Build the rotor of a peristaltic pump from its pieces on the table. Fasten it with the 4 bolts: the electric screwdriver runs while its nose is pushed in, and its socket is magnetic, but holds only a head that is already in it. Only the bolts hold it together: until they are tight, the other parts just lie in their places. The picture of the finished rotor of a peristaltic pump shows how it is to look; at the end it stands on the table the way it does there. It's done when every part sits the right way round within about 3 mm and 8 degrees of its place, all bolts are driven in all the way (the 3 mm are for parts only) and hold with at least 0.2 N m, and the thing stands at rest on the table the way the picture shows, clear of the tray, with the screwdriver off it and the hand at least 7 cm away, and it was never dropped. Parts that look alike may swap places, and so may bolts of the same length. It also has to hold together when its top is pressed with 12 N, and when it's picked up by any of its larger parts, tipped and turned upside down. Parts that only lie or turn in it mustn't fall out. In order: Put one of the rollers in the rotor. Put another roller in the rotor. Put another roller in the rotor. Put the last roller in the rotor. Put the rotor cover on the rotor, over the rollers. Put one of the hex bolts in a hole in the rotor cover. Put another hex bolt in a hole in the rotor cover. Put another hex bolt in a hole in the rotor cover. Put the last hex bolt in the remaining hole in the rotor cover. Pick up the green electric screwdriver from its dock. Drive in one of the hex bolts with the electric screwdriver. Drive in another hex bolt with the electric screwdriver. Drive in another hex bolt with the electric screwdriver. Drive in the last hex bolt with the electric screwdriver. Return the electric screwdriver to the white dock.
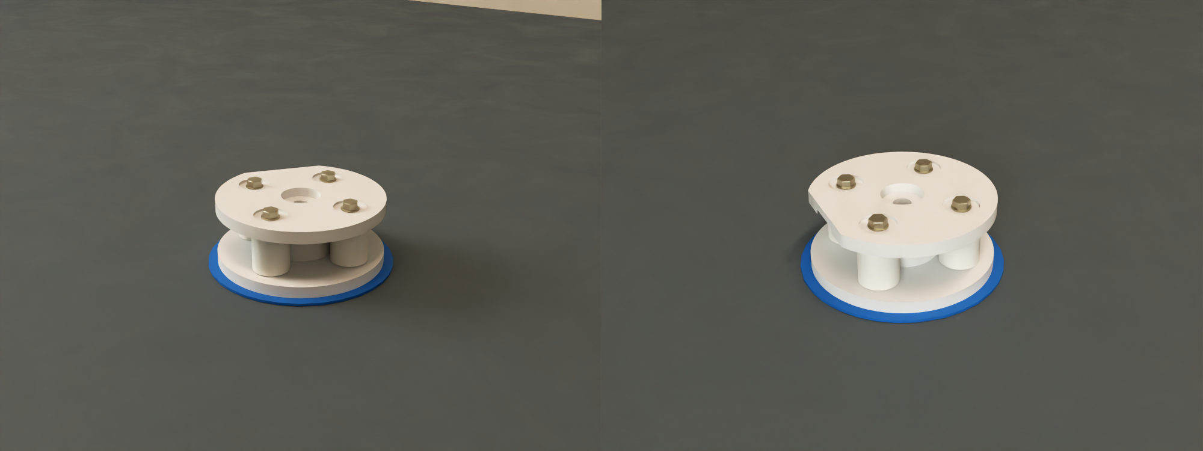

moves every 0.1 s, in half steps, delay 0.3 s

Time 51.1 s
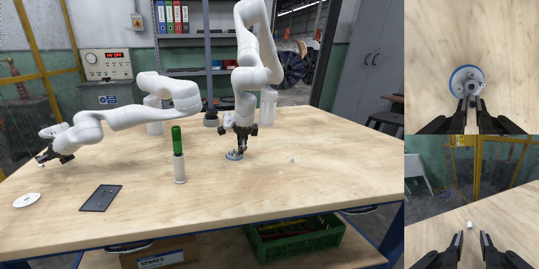C523 R349588409418549529534500594030e487533406 L539592428505596529507471595013e546465458

L500502508477500501500
L501502504484500499500
L501506502492500500500
L499508502
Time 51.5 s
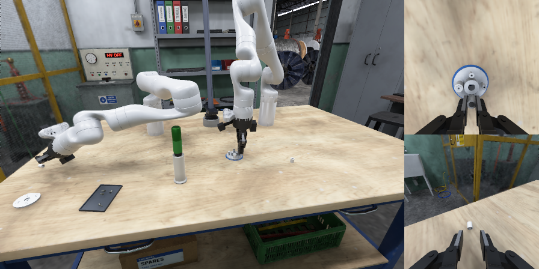C523 R349588409418549529534500594030e487533406 L539593428503600505507494600013e546454470

L500508500500500500500
L500510500
L500510500
L500510500
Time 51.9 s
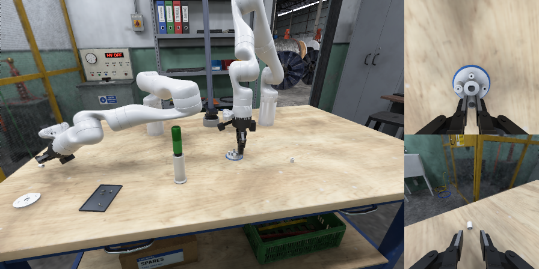C523 R349588409418549529534500594030e487533406 L540594429503600500508500600013e545452474

L500508500
hold
hold
hold
